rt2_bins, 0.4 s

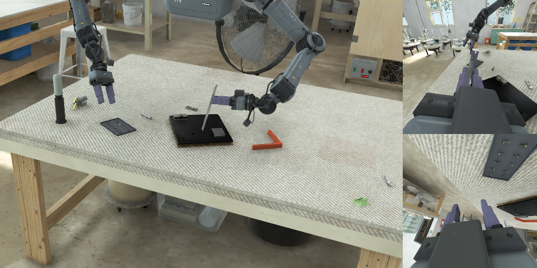R 461 -197 914, 38 50 -78, -93 22 -30, 51. L 342 234 971, 21 -98 -6, -96 -19 -19, 11. Base. Camera 1907 848 1663, -82 -35 -45, -42 91 6

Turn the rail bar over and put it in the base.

0 121 165 121 206 144 175 116 152 61 132 115 148 133 255 128 128 128
